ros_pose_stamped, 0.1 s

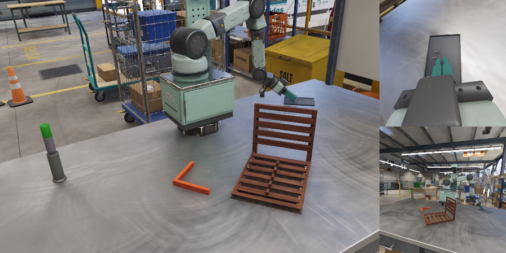R 25 540 24, 44 65 -61, 83 -56 0, 6. Camera 1164 -625 656, -80 40 -44, 47 88 -6
pose: {position: {x: 0.0254, y: 0.5396, z: 0.0236}, orientation: {x: -0.793, y: -0.422, z: -0.388, w: 0.205}}
gripper: {position: 0.0062}

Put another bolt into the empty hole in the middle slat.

pose: {position: {x: 0.0331, y: 0.5364, z: 0.0428}, orientation: {x: -0.803, y: -0.413, z: -0.378, w: 0.206}}
gripper: {position: 0.0037}
